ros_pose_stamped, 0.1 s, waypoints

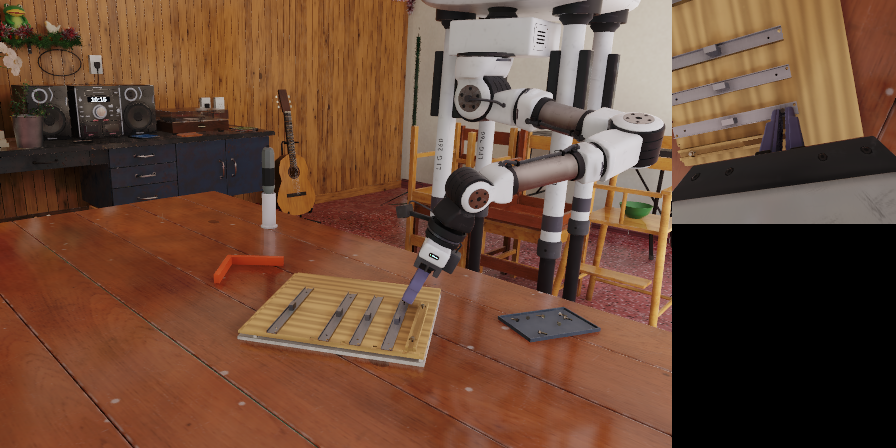R 659 76 40, 16 -37 -91, -92 -39 0, 6. Base. Camera 1497 557 439, -76 -60 -27, -62 78 2
pose: {position: {x: 0.6590, y: 0.0759, z: 0.0405}, orientation: {x: 0.816, y: -0.540, z: 0.173, w: 0.115}}
gripper: {position: 0.0061}
base: {forward: 0.0000, left: 0.0000, turn_left: 0.000}

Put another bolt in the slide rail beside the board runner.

pose: {position: {x: 0.6600, y: 0.0761, z: 0.0375}, orientation: {x: 0.816, y: -0.540, z: 0.173, w: 0.114}}
gripper: {position: 0.0038}
base: {forward: 0.0000, left: 0.0003, turn_left: 0.000}
